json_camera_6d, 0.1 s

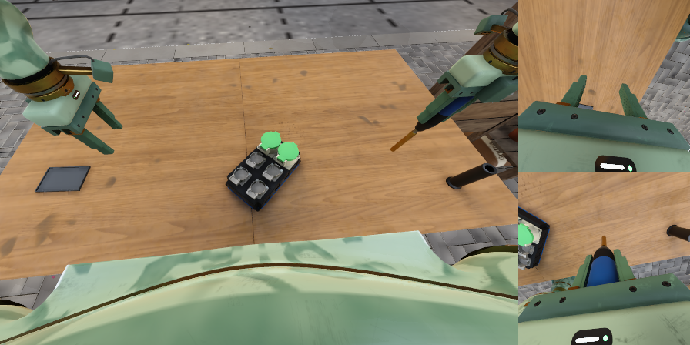R 393 -126 386, -1 43 90, 100 -8 5, 36. L -331 -80 385, 0 45 89, 9 89 -45, 60. Base. Camera 562, 0 -45 -89
{"right": {"position": [0.393, -0.126, 0.386], "rotation": [-0.098, -0.899, 0.428, 0.995, -0.085, 0.050], "gripper": 0.036}, "left": {"position": [-0.331, -0.080, 0.385], "rotation": [0.996, -0.082, 0.040, 0.091, 0.889, -0.450], "gripper": 0.060}, "base": [0.000, 0.000, 0.000]}

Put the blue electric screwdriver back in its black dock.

{"right": {"position": [0.445, -0.119, 0.384], "rotation": [-0.101, -0.898, 0.429, 0.995, -0.090, 0.045], "gripper": 0.026}, "left": {"position": [-0.331, -0.080, 0.384], "rotation": [0.996, -0.081, 0.041, 0.091, 0.889, -0.449], "gripper": 0.060}, "base": [0.000, 0.000, 0.000]}
